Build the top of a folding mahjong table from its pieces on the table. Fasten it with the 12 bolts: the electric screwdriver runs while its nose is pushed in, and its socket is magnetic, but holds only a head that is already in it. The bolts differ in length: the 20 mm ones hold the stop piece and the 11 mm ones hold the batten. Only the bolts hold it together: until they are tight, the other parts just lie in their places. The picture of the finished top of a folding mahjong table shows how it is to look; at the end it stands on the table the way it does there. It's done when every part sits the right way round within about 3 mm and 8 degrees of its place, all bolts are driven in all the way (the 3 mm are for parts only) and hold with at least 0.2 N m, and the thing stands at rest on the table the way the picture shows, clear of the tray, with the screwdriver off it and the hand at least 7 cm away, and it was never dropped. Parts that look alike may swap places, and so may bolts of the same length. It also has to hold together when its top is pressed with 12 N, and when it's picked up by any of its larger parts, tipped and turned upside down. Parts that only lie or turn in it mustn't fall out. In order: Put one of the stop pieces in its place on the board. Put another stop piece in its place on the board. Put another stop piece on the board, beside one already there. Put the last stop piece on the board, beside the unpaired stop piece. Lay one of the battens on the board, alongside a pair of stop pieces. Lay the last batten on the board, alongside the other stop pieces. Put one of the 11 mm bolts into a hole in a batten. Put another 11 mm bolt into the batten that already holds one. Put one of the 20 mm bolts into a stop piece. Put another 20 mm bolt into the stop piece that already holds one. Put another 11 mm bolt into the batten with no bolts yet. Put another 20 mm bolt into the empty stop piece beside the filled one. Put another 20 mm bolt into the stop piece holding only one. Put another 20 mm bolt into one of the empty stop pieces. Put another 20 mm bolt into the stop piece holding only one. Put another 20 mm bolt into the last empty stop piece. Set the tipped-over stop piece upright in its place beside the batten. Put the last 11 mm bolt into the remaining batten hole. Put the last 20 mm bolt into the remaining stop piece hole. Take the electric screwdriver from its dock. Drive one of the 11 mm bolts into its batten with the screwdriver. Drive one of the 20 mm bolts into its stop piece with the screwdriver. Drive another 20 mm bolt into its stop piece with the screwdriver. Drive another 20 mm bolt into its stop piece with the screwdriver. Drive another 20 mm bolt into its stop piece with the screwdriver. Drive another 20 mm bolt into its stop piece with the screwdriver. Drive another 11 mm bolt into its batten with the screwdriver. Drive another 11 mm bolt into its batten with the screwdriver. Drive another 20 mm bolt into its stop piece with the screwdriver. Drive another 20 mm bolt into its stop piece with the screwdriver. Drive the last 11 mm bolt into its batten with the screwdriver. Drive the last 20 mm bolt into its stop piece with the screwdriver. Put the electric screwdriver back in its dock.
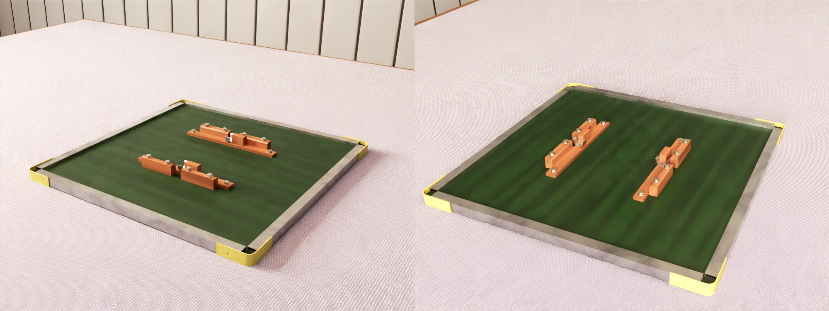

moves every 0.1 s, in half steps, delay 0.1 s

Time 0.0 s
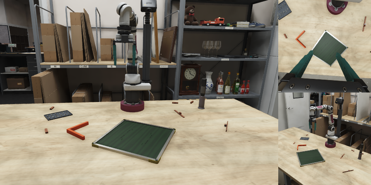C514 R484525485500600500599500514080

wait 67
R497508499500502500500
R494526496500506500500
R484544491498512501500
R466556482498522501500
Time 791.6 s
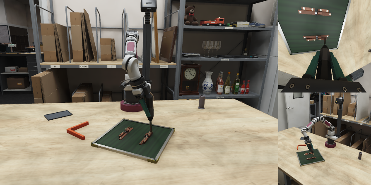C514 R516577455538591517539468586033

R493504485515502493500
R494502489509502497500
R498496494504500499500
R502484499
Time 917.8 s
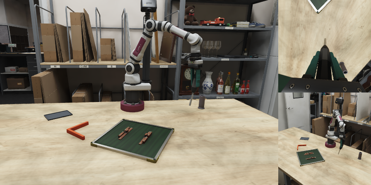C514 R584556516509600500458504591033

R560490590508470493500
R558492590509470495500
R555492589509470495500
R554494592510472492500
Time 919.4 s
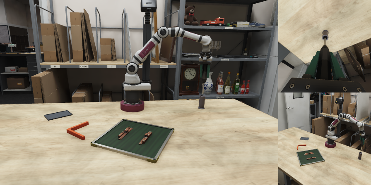C514 R615554576513596526411500545033

hold
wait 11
R500500500
R500506500
R500512500
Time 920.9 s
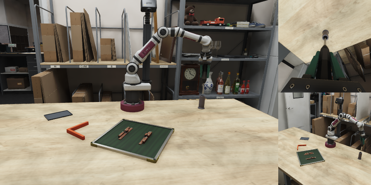C514 R615554576513596526411500545033

R500516500
R500520500
R500526500
R499532498
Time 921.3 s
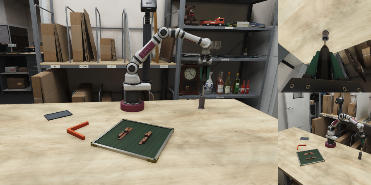C514 R615558576513596526411500545033

R500536500
R500540500
R500542500502498499500
R497544499
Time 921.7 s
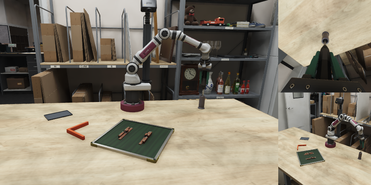C514 R615566576513596526411500545033

R499538498500500500500
R500534500
R500528500
R498522501
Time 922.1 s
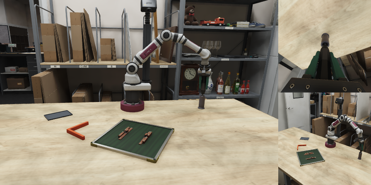C514 R615575576513595527410500544033

R499516498
R500512500
R500510500
R500508500
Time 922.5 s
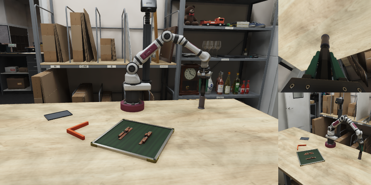C514 R615579576513595527410500544033

R500504500
R500502500
R501502502
hold
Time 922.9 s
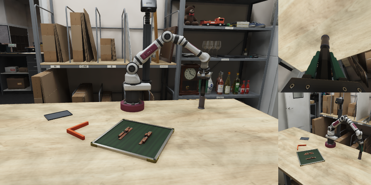C514 R615580576513596526410500544033

R501500502
hold
hold
R501502502502500499533
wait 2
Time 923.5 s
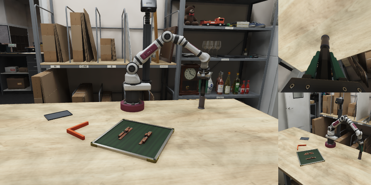C514 R615580576513595527410500545040

R500500500500500500500
hold
hold
R498498494
R491496480
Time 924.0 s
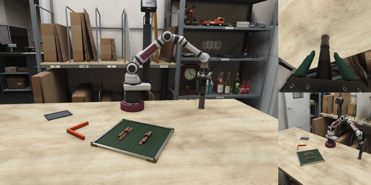C514 R615580576513595527410500545066

R483490463
R475482451
R473472446
R471464444
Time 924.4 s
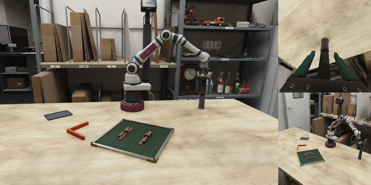C514 R612578569514595527410500544066

R474460448
R477462457
R482466466
R486474471
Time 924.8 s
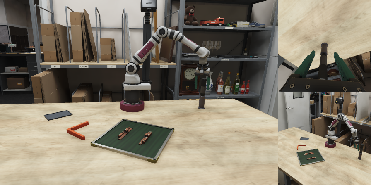C514 R607570559514595527411500545066

R491482480
hold
R499498498
hold
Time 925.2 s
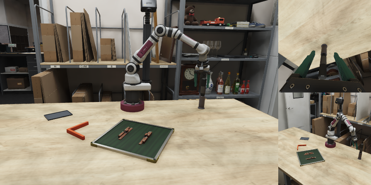C514 R605566555514595527410500545066

hold
hold
hold
hold
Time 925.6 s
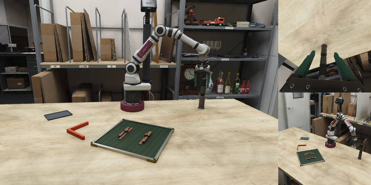C514 R605566555513595527410500545066

hold
hold
hold
hold
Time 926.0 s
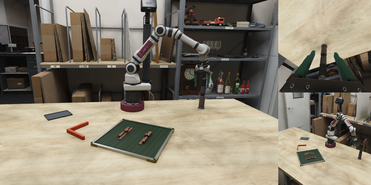C514 R605566555513595527410500545066

done
